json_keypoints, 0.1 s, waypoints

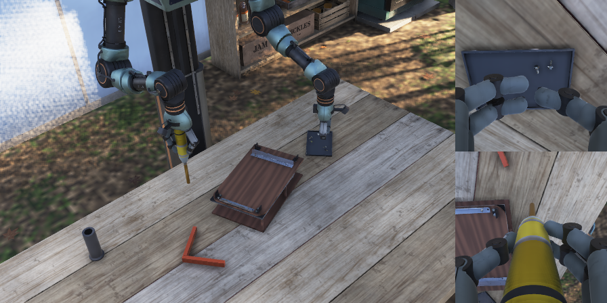R 381 -301 1021, -1 2 -100, -93 -36 0, 24, tips 0 -21 145, 12 21 146, -12 19 146. L 452 252 817, 0 1 -100, 62 -79 -1, 6, tips 0 12 129, 12 -11 131, -12 -11 131. Base. Camera 1497 -908 2012, -64 44 -63, 62 78 -8
{"right": {"points": [381.9, -303.8, 1141.3, 401.6, -292.9, 1021.4, 361.0, -308.7, 1021.3], "thumb": [0.0, -20.7, 144.7], "index": [11.5, 21.0, 146.4], "middle": [-11.5, 19.1, 146.3]}, "left": {"points": [452.2, 251.4, 936.5, 460.3, 242.2, 816.5, 444.4, 262.5, 816.6], "thumb": [0.0, 12.0, 129.3], "index": [11.5, -10.6, 130.7], "middle": [-11.5, -10.9, 130.9]}, "base": [0.0, 0.0, 0.000]}

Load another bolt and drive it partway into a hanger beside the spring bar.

{"right": {"points": [381.5, -301.7, 1143.2, 394.7, -293.3, 1023.3, 367.8, -303.8, 1023.1], "thumb": [0.0, 4.7, 132.5], "index": [11.5, 1.5, 139.3], "middle": [-11.5, -0.4, 138.5]}, "left": {"points": [452.5, 254.2, 936.2, 460.2, 244.3, 816.1, 444.7, 264.3, 816.2], "thumb": [0.0, 11.5, 129.2], "index": [11.5, -10.7, 130.6], "middle": [-11.5, -11.0, 130.8]}, "base": [-0.1, -18.5, -0.001]}
